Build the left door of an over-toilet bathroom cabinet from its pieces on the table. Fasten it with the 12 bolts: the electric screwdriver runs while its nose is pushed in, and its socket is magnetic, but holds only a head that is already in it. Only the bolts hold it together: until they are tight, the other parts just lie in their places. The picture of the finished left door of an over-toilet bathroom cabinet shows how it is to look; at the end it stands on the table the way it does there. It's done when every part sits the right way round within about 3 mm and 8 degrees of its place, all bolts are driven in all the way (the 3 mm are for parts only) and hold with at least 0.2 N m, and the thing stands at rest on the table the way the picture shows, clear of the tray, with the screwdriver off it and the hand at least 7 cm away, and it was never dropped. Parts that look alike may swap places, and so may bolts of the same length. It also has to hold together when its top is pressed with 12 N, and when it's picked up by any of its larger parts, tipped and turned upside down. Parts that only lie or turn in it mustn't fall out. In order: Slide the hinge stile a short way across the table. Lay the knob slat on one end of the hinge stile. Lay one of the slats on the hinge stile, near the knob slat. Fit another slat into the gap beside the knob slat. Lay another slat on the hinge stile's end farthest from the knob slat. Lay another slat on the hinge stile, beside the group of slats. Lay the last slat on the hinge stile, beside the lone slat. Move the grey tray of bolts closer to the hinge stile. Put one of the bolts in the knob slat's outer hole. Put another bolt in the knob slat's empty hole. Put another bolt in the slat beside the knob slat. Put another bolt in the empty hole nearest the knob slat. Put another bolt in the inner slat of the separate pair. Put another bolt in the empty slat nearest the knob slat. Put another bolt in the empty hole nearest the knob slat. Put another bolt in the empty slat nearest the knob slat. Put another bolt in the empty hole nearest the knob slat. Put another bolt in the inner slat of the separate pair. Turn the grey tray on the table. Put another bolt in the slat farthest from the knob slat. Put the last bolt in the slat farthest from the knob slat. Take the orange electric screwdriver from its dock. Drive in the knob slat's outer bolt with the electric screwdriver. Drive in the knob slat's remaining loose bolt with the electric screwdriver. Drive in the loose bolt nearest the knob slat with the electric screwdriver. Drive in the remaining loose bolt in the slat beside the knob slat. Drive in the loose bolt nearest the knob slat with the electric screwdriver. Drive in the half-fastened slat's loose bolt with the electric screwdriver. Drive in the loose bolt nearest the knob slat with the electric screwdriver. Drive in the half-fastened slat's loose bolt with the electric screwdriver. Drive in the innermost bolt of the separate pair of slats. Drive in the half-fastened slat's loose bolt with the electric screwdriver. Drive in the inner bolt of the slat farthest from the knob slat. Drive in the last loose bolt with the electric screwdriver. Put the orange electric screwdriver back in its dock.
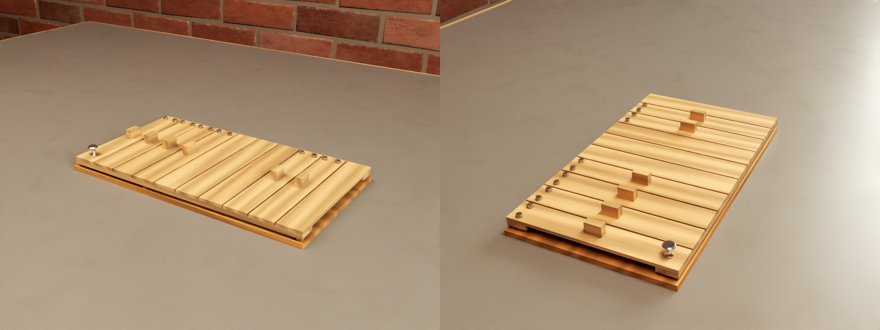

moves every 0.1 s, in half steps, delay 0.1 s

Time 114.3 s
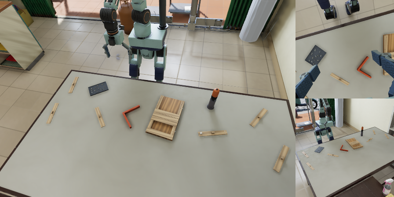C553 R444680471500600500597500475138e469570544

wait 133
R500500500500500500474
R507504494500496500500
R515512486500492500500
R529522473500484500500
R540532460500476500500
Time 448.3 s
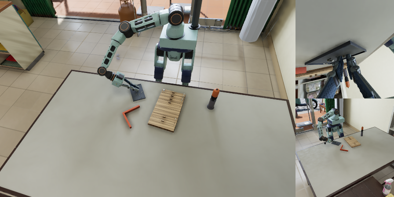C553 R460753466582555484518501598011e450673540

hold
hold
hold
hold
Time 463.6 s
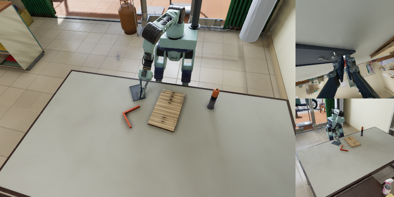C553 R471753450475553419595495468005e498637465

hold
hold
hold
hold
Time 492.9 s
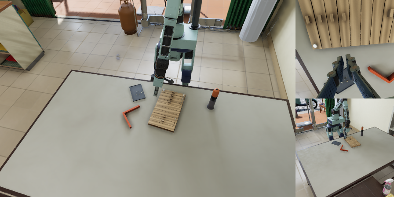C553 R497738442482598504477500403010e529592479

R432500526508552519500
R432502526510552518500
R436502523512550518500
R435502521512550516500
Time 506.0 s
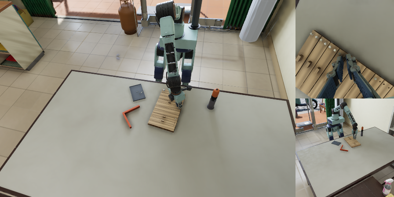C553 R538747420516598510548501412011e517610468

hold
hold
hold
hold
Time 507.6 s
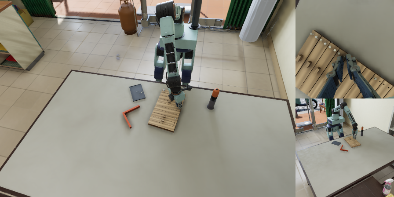C553 R538747420516598510548500412012e517610468

hold
hold
hold
hold
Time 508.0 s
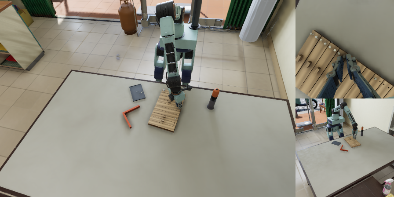C553 R538747420516598510548500412011e517610468

hold
hold
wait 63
R500498500
R500494500
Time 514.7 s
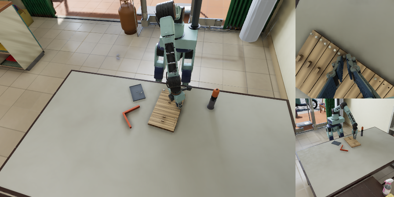C553 R538747420516598510548500412012e517610469

R496486501500498500500
R490478500499496502500e493486512
R481472505497492505500
R467470516496484507500
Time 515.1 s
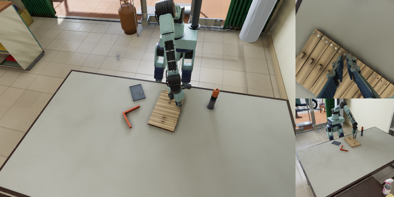C553 R536744420515598509550500413012e516608470

R451472526493474512500
R435482531487466515500
R424492536486460518500
R411498543484456518500
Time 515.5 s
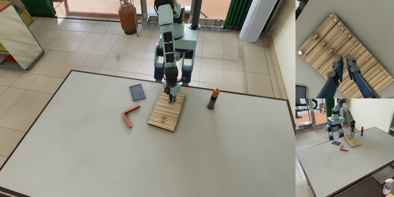C553 R524739426504600503567500426012e516600476

R407498548479456517500
R407498552479456515500
R410498554478454513500
R409498550476456512500
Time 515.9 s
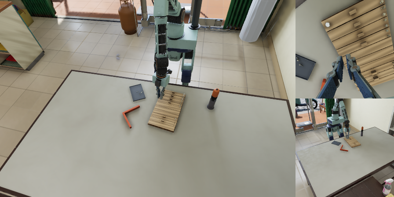C553 R501739439493598484590500457011e511590487

R408498546476456510500
R410500548475456508500
R413500549474456504500e413506557
R418502546476460502500
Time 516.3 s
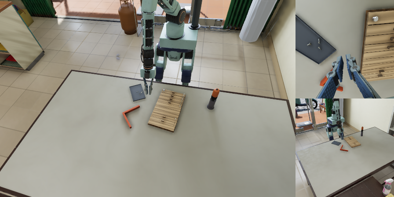C553 R483739448495594466599500486012e501589495

R423504540480464501500e397524579
R441506528484472500500
R457508520489480498500
R478510511494488499500
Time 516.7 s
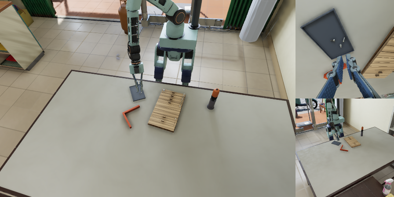C553 R468740456505588452599500511012e481593510

R489508505
hold
R498502500
hold
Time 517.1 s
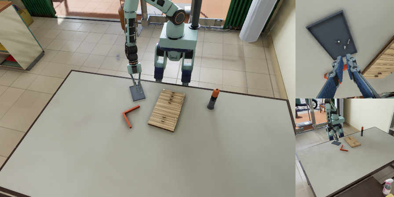C553 R466741457507587451599500514012e477596513

R500500500
hold
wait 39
R500494500500502500500
R502490501500506500500
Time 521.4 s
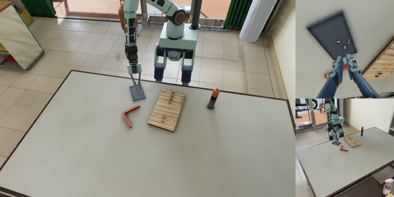C553 R466741457506587451599500514012e477596512

R506490501500514500500
R508494498500520500500
R508500500500524500500
R506506501500522500500
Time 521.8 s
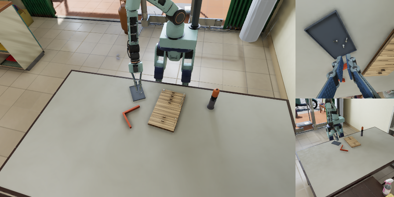C553 R467740457500587450600500499012e481593510

R504510499500514500500
R500510502500508500500
R500506502
R500502500
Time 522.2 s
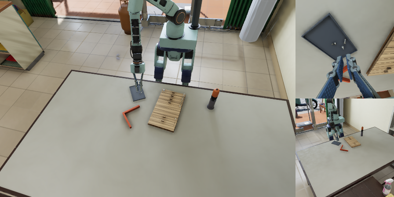C553 R468741457496587450600500492012e482594507

hold
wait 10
R500502500498500500500
R500504500492500502500
R502512501482500502500
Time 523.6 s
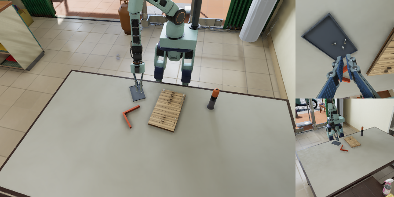C553 R468742457496586449600500492012e482595506

R503518503474500502500
R501524504466500502500
R499526502457500502500
R499526504460500503500
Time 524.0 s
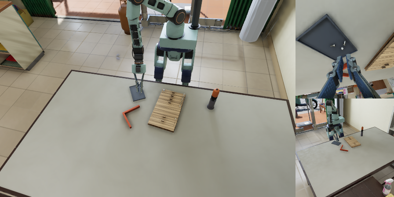C553 R468745457495576435600500492012e475603505

R499524506468500503500
R501520506478500501500
R501518504486500501500
R500512502
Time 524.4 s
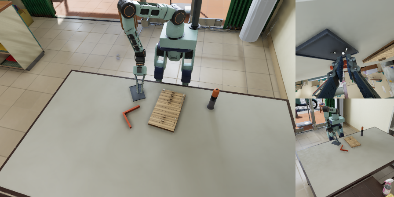C553 R468751458493556418600500492012e460625510

R500506500
R500504500
hold
hold
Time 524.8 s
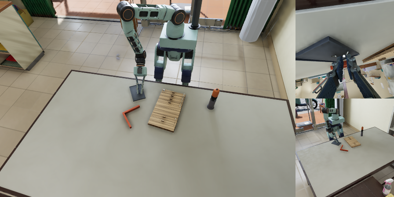C553 R468753458493555417600501492011e459626510

hold
hold
hold
R500502500
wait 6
R500502498500500500489
hold
hold
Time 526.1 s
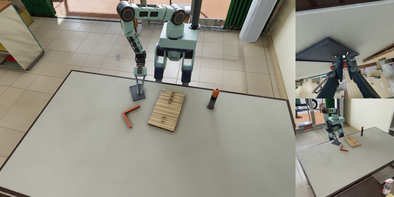C553 R468753458493555417600501492011e459626510

R500502500
hold
hold
hold
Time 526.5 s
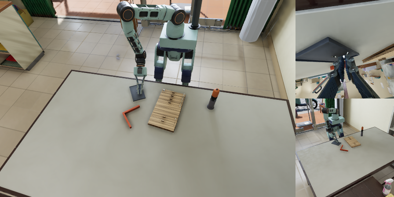C553 R468753458493555417600501492005e459626510

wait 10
R500498500
R500494500
R500482500
R502468500
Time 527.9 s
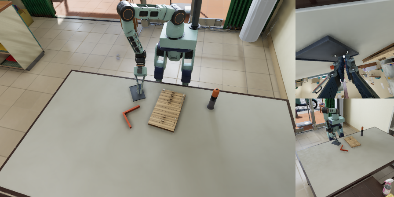C553 R468752458493555417600501492005e459626510

R506460492504502499500
R516456482508506498500
R529460467514508499500
R540468450522512497500
